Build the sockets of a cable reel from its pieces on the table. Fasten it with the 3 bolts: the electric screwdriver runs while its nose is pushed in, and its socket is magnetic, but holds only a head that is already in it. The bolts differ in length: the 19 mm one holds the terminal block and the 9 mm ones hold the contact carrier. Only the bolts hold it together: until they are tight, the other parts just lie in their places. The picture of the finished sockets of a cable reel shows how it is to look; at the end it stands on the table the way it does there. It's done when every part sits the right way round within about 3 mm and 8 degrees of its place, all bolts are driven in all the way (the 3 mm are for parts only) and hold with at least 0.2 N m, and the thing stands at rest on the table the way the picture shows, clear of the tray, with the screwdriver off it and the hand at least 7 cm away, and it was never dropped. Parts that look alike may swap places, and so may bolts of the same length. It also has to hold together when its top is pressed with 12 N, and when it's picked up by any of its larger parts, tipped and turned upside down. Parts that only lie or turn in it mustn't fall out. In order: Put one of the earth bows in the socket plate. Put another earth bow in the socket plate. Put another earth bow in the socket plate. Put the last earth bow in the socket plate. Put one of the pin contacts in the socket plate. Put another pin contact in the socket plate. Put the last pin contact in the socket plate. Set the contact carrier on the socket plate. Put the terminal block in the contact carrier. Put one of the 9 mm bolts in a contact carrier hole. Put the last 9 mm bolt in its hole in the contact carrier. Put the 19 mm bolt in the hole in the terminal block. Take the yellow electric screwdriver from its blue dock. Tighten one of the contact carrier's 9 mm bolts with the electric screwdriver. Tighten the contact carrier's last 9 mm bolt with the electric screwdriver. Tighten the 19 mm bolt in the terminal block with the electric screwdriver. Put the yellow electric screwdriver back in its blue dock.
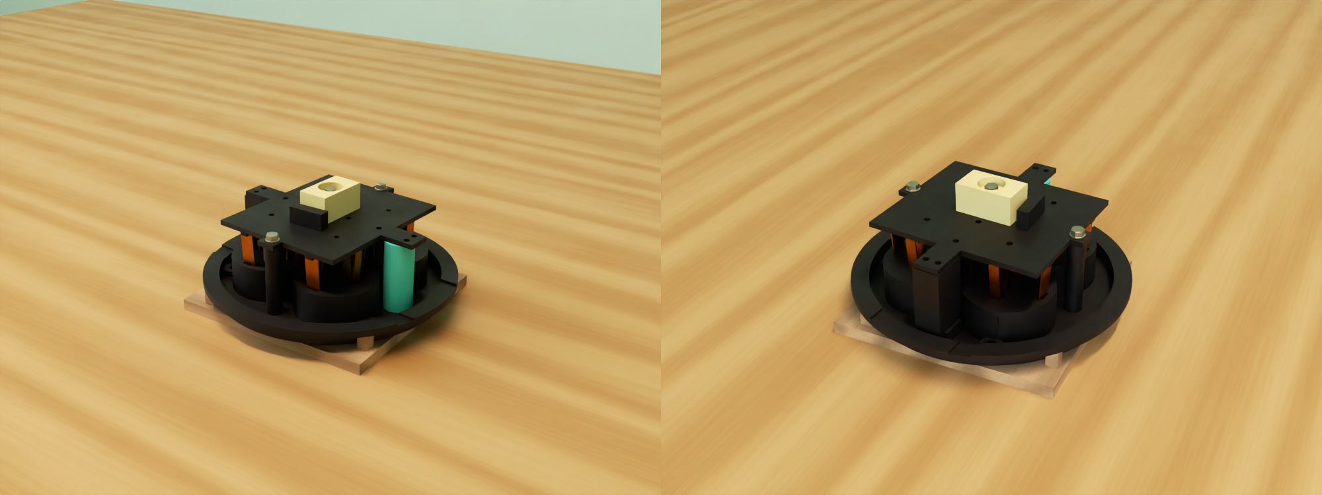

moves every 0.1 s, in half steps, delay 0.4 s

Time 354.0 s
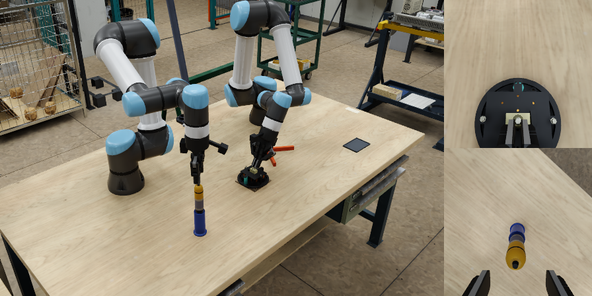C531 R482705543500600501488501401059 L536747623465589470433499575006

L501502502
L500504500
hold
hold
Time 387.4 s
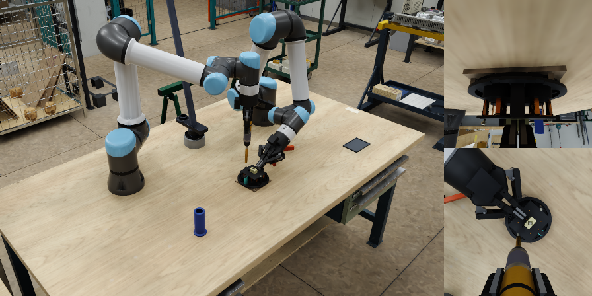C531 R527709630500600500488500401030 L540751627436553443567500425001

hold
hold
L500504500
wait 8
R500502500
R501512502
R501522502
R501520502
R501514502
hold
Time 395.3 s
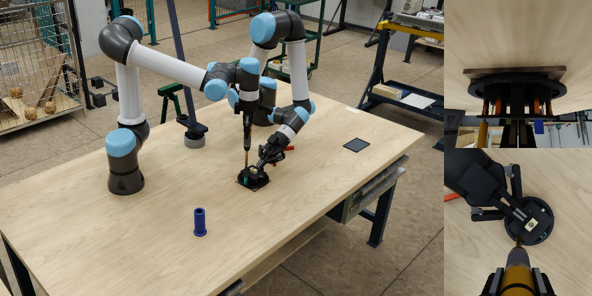C531 R527715630500600500488500401030 L540751627436553444567500425001

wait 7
R500504500
R500506500
R500508500
R500508500
R501508502
hold
R498508501
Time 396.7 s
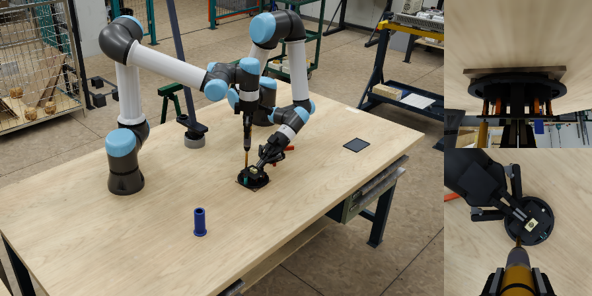C531 R527715630500600500488500401030 L540751627436553444567500425001

hold
R497508499 L498506501
hold
R499510498
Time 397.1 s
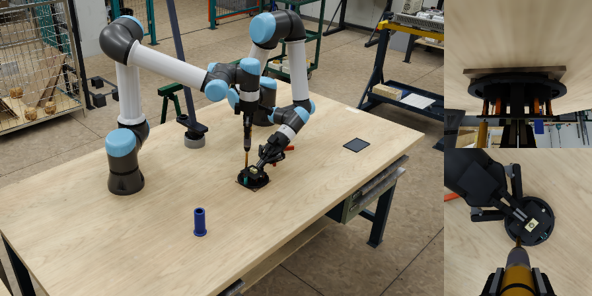C531 R527715630499600500488500401030 L541751627436553444567500425001

hold
L500504500
R500508500
R500510500 L498506501
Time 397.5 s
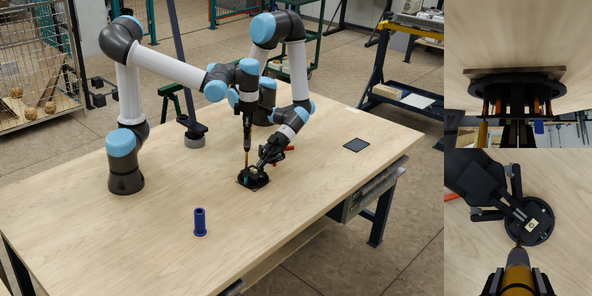C531 R527716630500600500488500401030 L541751627437553443567500425001

hold
hold
R498510501
hold
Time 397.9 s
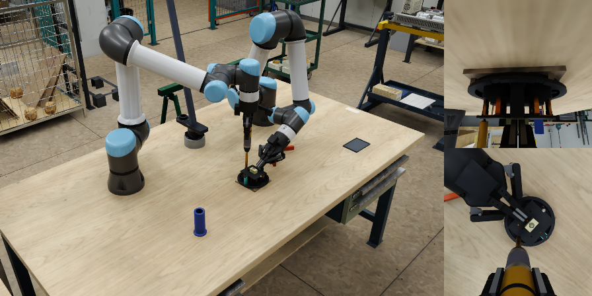C531 R527716630500600500488500401030 L541751627436553443567500425001

hold
hold
hold
hold
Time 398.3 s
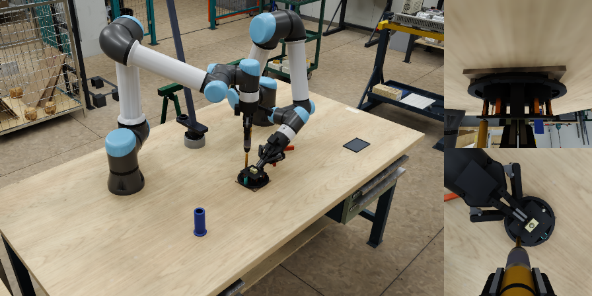C531 R527716630500600500488500401030 L540751627437553443567500425001

R500510500
hold
hold
hold
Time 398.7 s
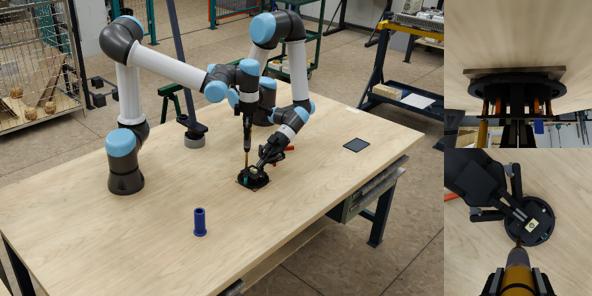C531 R527716630500600500488500401030 L540751627437553443567500425001

hold
R498510501
hold
hold
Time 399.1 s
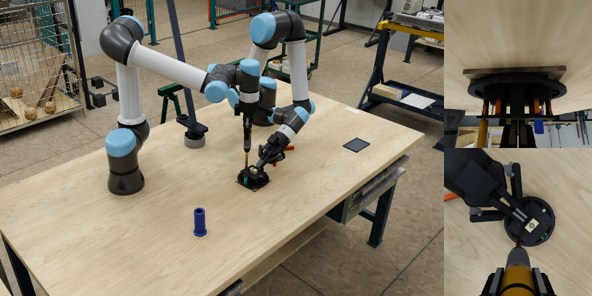C531 R527716630500600500488500401030 L540751627437553443567500425001

hold
R500510500
hold
hold
